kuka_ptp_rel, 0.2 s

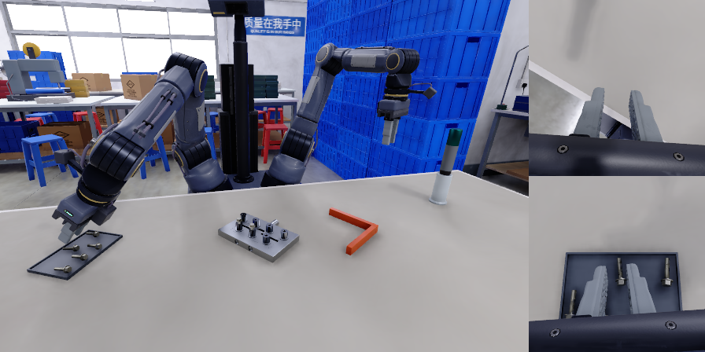R joints -25 45 -56 80 -24 68 104, 479 -443 52, -23 -59 -77, -93 37 0, 20. L joints -24 -6 -37 93 -23 87 17, 332 401 172, 1 0 -100, 50 -86 1, 25. Torso joints 309. Base. Camera 1046 -164 369, -91 22 -36, 23 97 0

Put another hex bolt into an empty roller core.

R: PTP_REL {A1 0.03, A2 0.35, A3 -0.19, A4 0.02, A5 -0.19, A6 -0.01, A7 0.31}
